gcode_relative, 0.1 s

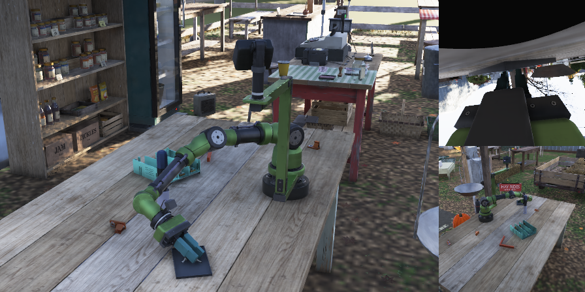R 126 557 22, -84 24 -48, -28 -96 0, 17. Camera -346 1702 771, 32 -89 -33, -94 -34 1

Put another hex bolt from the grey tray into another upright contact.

G91 G1 X0.0 Y0.0 Z0.0 A0.0 B0.0 C0.0 S0.2
